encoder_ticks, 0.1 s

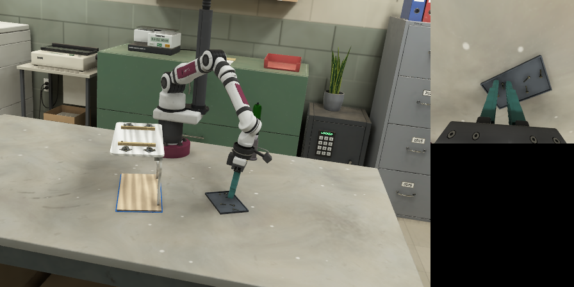R joints -44 58 73 -24 64 124, 358 318 22, 0 -14 -99, 100 -4 1, 16. Camera 1778 473 669, -94 -15 -32, -19 98 9
1543,2706,2884,1778,2771,3456,16

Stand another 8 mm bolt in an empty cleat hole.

1546,2668,2939,1801,2740,3490,16
